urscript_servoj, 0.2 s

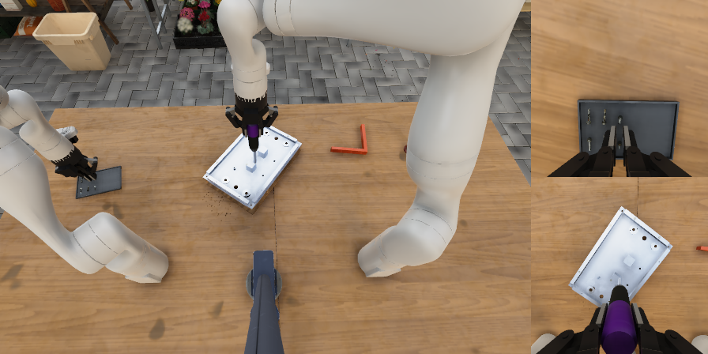R joints 44 24 -6 87 3 69 -51, 369 22 250, 1 1 -100, 0 -100 -1, 31. L joints -44 35 -3 116 4 29 23, 356 585 44, 0 0 -100, 25 -97 0, 8. Camera -94 -2 808, 49 -1 -87, -2 -100 0
servoj([0.7691, 0.4244, -0.1134, 1.5120, 0.0487, 1.1984, -0.8886]) # right
rq_move(163) # right
servoj([-0.7594, 0.6174, -0.0581, 2.0300, 0.0634, 0.4991, 0.3965]) # left
rq_move(231) # left

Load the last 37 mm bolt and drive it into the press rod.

servoj([0.7694, 0.4289, -0.1130, 1.5253, 0.0497, 1.1797, -0.8900]) # right
rq_move(254) # right
rq_move(228) # left
